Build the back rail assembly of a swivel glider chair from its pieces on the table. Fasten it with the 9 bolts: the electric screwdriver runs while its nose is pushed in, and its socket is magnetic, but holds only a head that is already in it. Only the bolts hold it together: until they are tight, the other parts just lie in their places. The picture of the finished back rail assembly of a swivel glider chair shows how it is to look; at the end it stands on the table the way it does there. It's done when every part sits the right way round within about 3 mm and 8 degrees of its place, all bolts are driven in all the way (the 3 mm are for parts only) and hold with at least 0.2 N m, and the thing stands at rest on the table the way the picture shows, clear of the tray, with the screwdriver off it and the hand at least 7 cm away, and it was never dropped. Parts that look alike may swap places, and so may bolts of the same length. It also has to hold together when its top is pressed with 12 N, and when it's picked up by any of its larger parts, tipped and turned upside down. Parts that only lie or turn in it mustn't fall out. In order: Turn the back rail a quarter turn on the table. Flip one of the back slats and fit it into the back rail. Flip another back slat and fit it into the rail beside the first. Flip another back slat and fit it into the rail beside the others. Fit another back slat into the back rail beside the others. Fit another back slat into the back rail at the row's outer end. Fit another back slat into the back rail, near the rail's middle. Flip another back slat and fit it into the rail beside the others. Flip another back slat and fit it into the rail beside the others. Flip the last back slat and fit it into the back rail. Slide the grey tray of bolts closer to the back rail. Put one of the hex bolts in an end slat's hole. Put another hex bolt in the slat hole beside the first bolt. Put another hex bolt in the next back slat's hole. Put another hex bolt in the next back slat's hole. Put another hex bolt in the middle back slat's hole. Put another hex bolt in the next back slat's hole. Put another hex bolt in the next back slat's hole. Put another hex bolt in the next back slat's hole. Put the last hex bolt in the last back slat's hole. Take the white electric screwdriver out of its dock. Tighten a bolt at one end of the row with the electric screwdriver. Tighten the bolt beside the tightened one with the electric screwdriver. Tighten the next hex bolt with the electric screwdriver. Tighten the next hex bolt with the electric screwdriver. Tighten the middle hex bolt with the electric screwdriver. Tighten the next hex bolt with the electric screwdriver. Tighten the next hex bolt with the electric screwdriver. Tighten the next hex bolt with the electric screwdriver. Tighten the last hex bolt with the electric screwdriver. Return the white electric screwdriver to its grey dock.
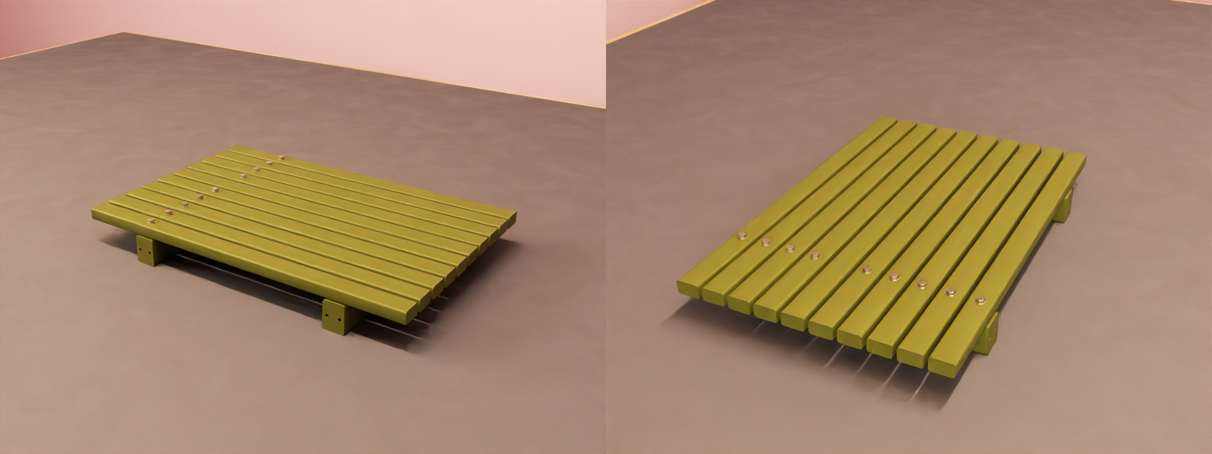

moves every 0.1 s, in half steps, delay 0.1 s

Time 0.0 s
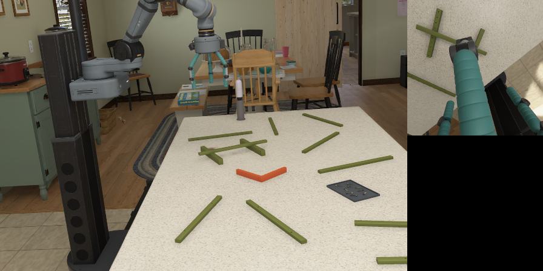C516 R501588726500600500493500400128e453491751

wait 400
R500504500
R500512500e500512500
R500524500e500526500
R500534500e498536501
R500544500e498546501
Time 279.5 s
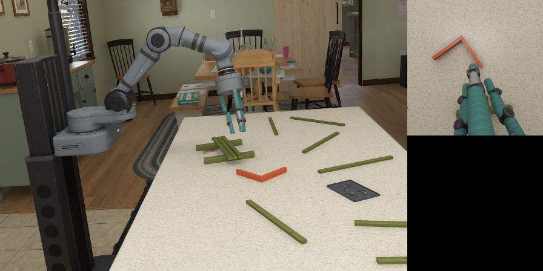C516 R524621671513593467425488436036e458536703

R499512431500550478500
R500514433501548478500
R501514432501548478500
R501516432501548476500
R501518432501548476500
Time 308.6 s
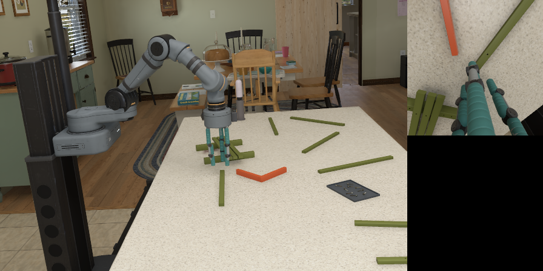C516 R505649672500600500466500406046e461543693

R497496467500550500500
R497496467500550500500
R497494467500550500500
R497494467500550500500
R497494468500550500500
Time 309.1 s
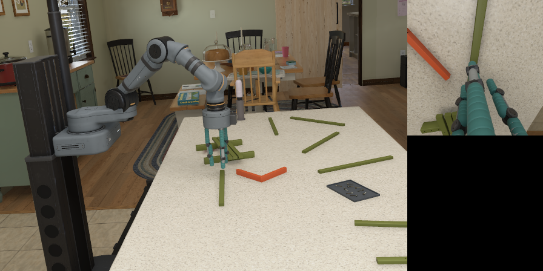C516 R505647663499600500426500433046e460545688

R497494468498550501500
R497494467498550501500
R497492467500550500500
R497494467499550498500
R497496468499548498500
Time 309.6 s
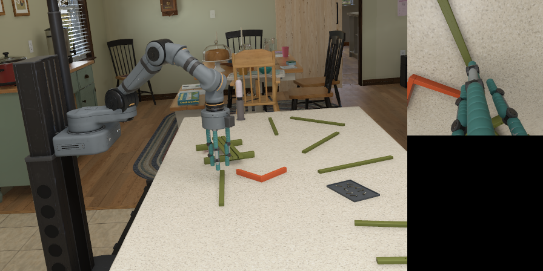C516 R504646654500600500403500475046e459546683

R499496472500542500500
R499496477500534500500
R500498485498524501500
R499498492498514501500
hold
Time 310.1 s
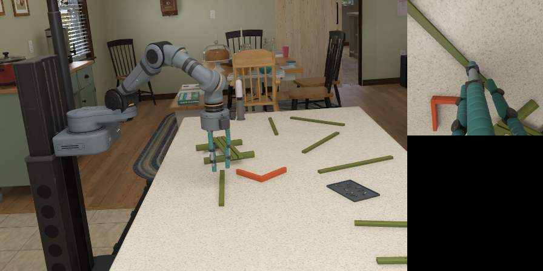C516 R503645649499600500400499503046e459548680

hold
hold
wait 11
R500500500500500500494
R499504498
R499512494
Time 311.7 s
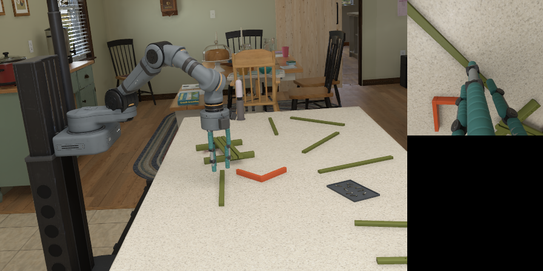C516 R503645648499600500400499503044e459548680

R501524491
R502532488
R502536488500502500500
R500538489
R501532491
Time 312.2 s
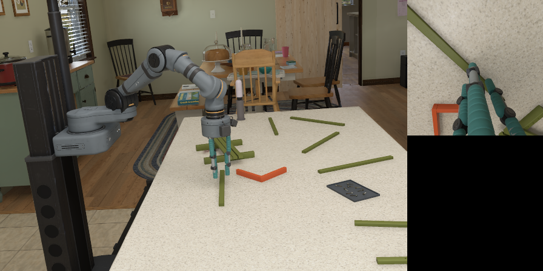C516 R503652646499600500400499504040e462553677

R500524496
R502514499
R503508501
hold
R500502500
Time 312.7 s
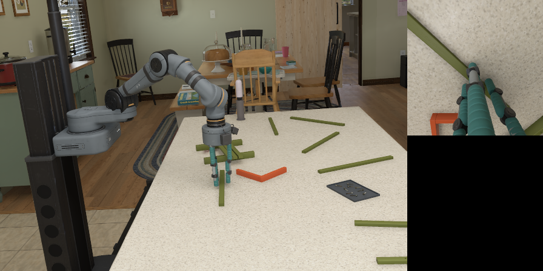C516 R504657645499600500400499504040e463555676

R500500500502500499460
hold
R500500500500500500500
hold
hold
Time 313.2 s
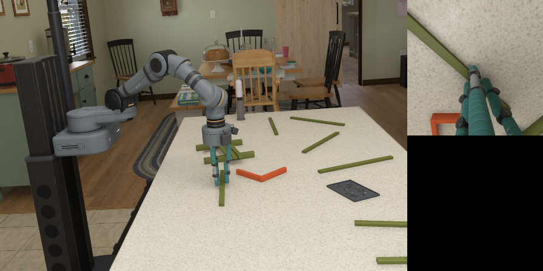C516 R504657645499600500400499504028e463555676

hold
hold
hold
hold
hold
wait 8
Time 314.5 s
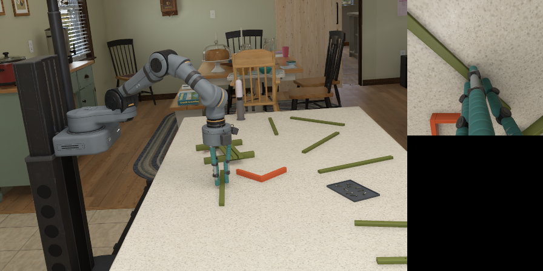C516 R504657645499600500400499504027e463555676

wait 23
R500500500
R500490500
R500476500
R501458502500498500500
R501446506500494500500
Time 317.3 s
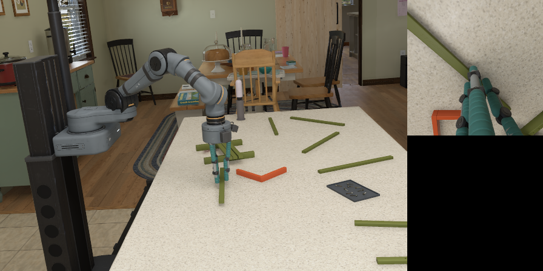C516 R504652645500600500400500504027e461553677

R502444514500484500500
R502452525500474500500
R504468535501464502500
R507486543501454502500
R509496546501448502500
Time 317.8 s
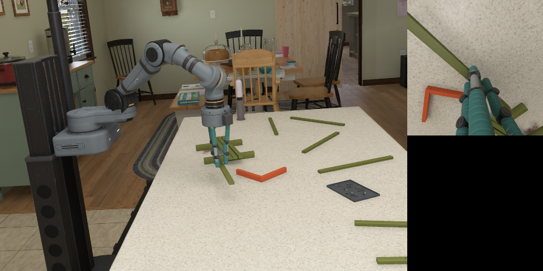C516 R505642653499600500403499476027e459546682

R510498548500446500500
R510498548500448500500
R508498549502448499500
R509498546502446499500
R509498546500446500500
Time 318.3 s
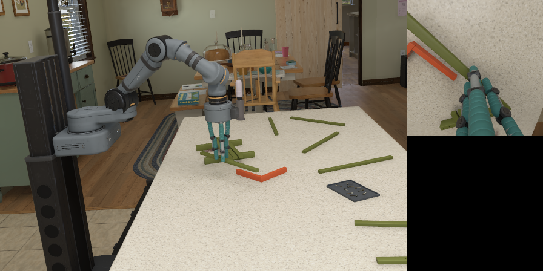C516 R507641666500600500428500431027e460543690

R510500548500448500500
R510500548500446500500
R510498548500446500500
R510498548500446500500
R510498548500446500500
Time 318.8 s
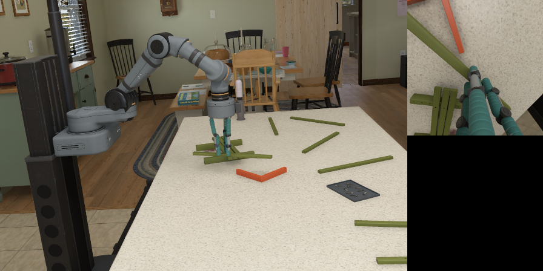C516 R510641679500600499472499404027e461541697

R509500546500446500500
R509500546502448499500
R510498548503448501500
R511498547500446500500
R515498546500446500500
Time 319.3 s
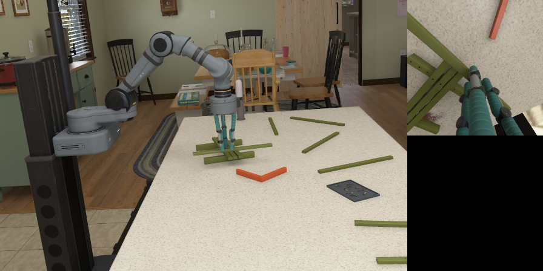C516 R513641692500600500523500403027e462540703

R515498546500446500500
R517498545500446500500
R517498545502446499500
R515498546502448499500
R515498546502448499500
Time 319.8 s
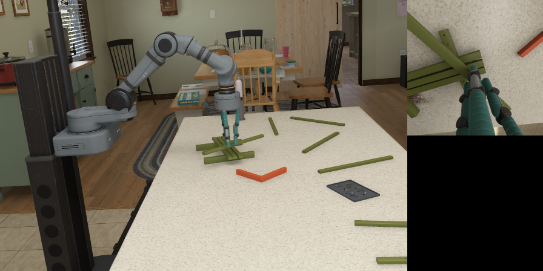C516 R517640704500600500568500427027e464542709

R514496548500446500500
R514496548499446498500
R513498547500446500500
R515500546500446500500
R515504546502446499500
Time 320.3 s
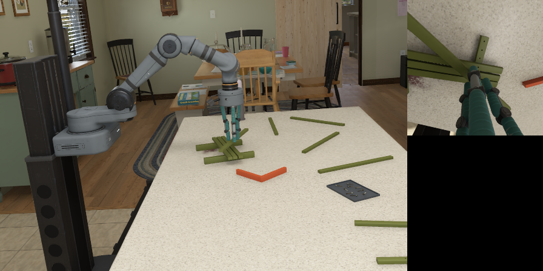C516 R521640717500600499595500470027e467544716

R514504548502448499500
R512504545502450499500
R512506538499456498500
R511510530499466498500
R507512521500478500500
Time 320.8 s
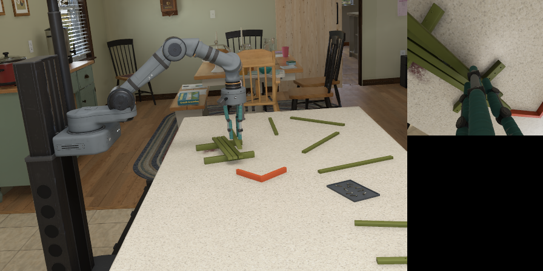C516 R525642728500600499599500513027e470548722

R505512511502488499500
R502508504502494499500
R500502500
hold
hold
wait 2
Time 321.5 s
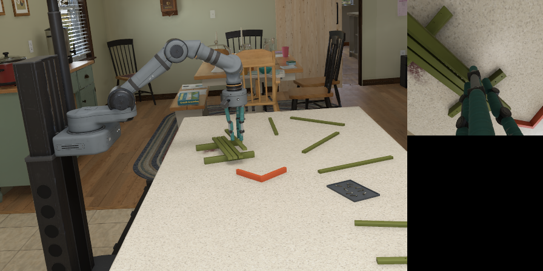C516 R525644730500600500598500519027e470549722

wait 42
R500502500498500501500
R500508500
R501516502496500502500
R501522502494500501500
R501524502494500501500
R501516502496500500500
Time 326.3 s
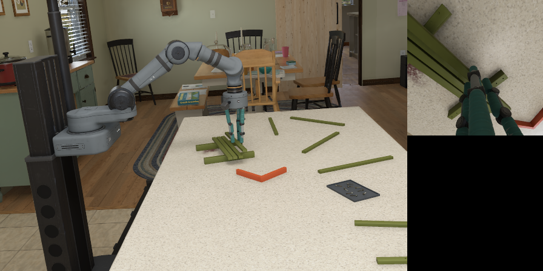C516 R525648730500600496598501519027e472552724

R501510502
hold
R500502500
R500502500
hold
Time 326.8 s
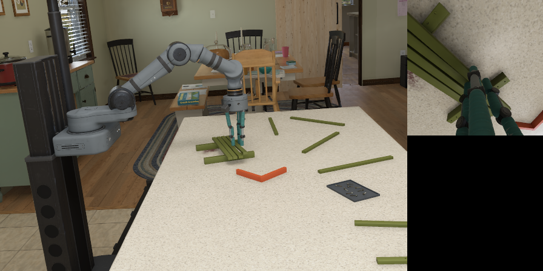C516 R526650730500600495598501519027e473553725

R500502500498500501500
hold
hold
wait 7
R500502500498498501514
R500502500498500501508
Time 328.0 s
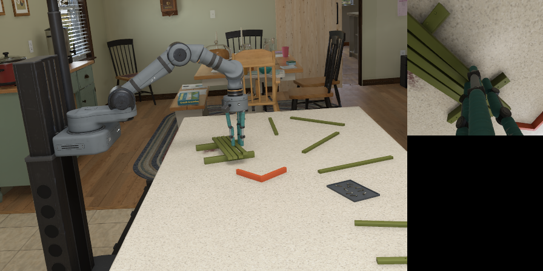C516 R526650730499600495598502519027e473553725

hold
hold
hold
hold
hold
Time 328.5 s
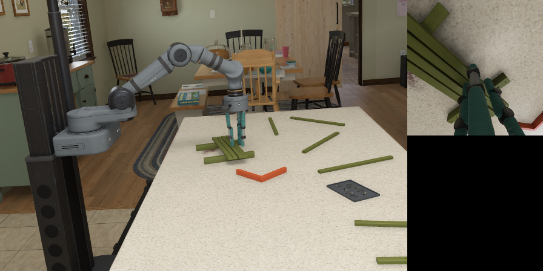C516 R526650730499600494598502519035e473553725

hold
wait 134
R500496500500500500505
R500484500
R502472499
R502462499
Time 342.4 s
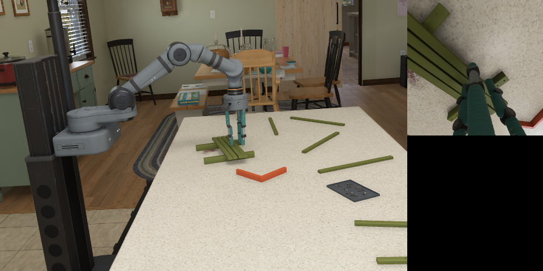C516 R526647730499600494598502519040e472552725

R500460500
R500464500
R498476501
R498490501
hold
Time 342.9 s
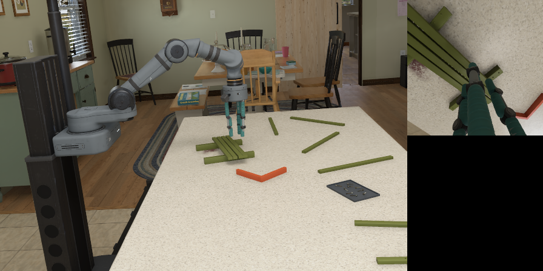C516 R526639730499600494598502519040e470549725

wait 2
B500499500
B500491500
B500476500
R500498496500500500500 B500460501
B500451501
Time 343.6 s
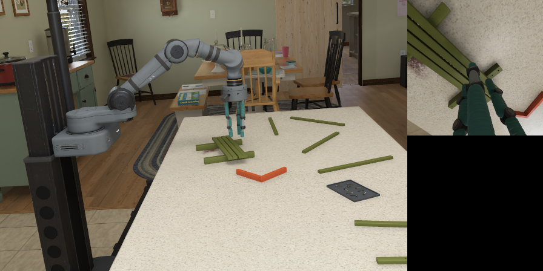C516 R525639725499600493598502519040e470550716

B500449500
B500454500
B500466501
B500482501
hold
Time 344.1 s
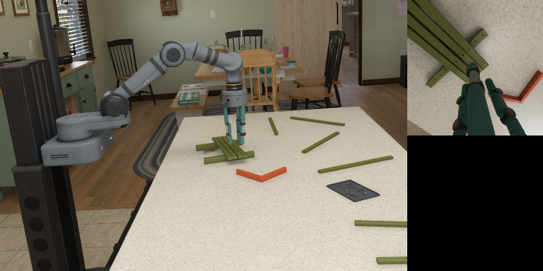C516 R523639700499600494598502519040e468550695

hold
hold
hold
hold
hold
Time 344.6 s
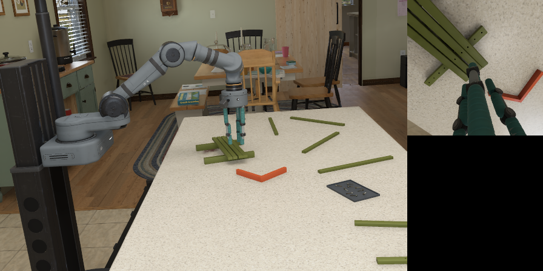C516 R523639701499600494598502519040e468550696

hold
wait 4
R500500500500500500503
R503496497501504497500
R508490494500512496496
R517480488503522492500
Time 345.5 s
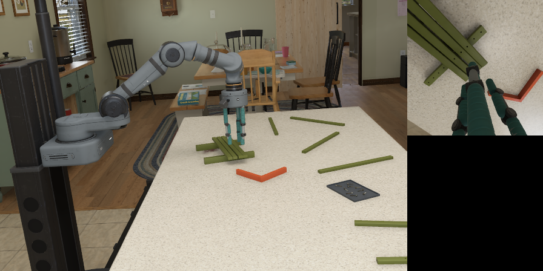C516 R524638700500600494599501517043e468549695

R526472485505530487500
R532466478506540484500
R536462476507548482500
R539460475511550480500
R539458475514550481500
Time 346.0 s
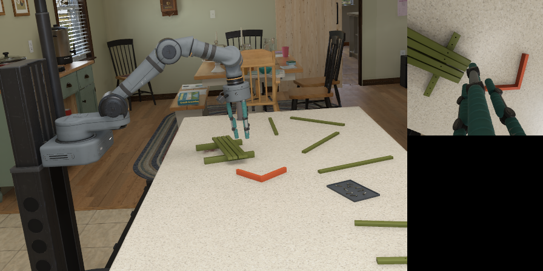C516 R532630695512599497597487481039e465545690

R538458473514550481500
R539458475514548483500
R537458475517548484500
R539458475519548483500
R538458473521546482500
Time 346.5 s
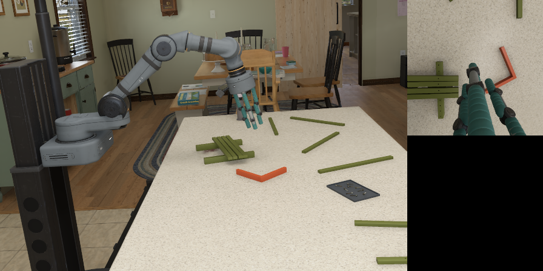C516 R542618688528596502575479437039e462542685

R537458474523546482500
R537458474523546484500
R538460473526546485500
R541466474526544485500
R538476473529544486500
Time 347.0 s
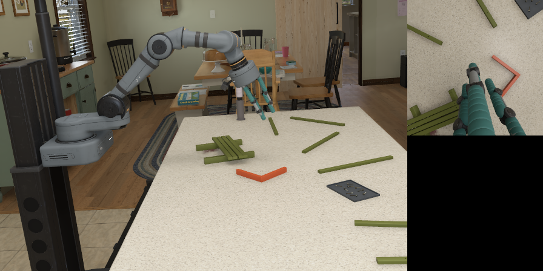C516 R552607681545589507537489408039e461540680

R537494475531542485500
R537512475531542485500
R537530475533542486500
R540544476536540487500
R539550475536538487500
